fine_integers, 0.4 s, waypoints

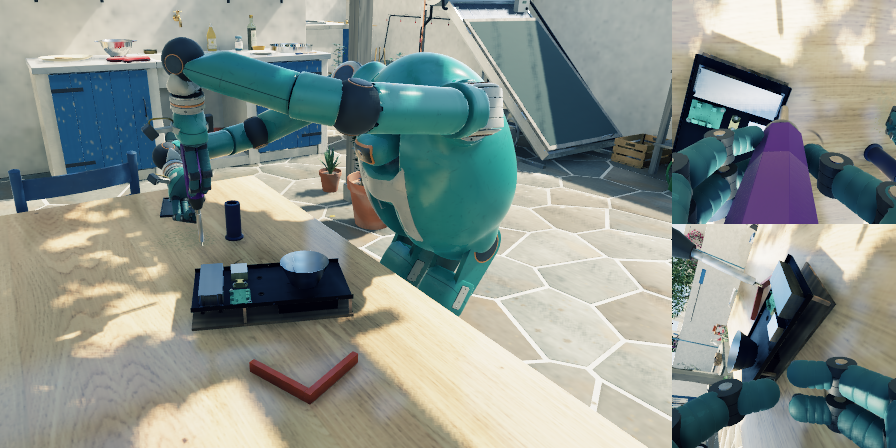R 564 -128 116, -1 94 -34, 42 -31 -85, 4, tips 0 -11 129, 12 10 131, -12 10 130. L 615 58 252, -4 -14 -99, -4 -99 14, 22, tips 0 19 145, 12 -21 146, -12 -19 146. Base. Camera 892 1031 590, -48 -78 -39, -86 52 1
56434,-12817,11593,-18814,-4195,-2843,428,0,-1127,12945,1151,1014,13054,-1152,1008,13021,61461,5781,25207,29996,-644,-524,2240,0,1919,14462,1151,-2123,14605,-1152,-1940,14593,0,0,0

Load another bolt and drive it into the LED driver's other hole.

54379,-22687,10890,-22285,-1010,-124,1053,0,-1440,12977,1152,1331,13091,-1152,1247,13036,64609,14230,23233,31299,-685,316,714,0,414,13863,1151,-640,14125,-1152,-817,14252,-2,2,0
